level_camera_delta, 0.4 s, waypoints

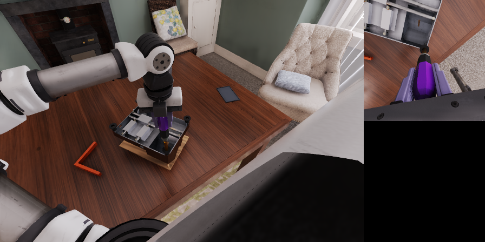R -57 387 340, -1 100 4, 100 0 6, 29. Base. Head -35 48. Camera 696, 0 74 67, 100 0 0

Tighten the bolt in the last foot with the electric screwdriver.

R500499506496500499488 B500500500
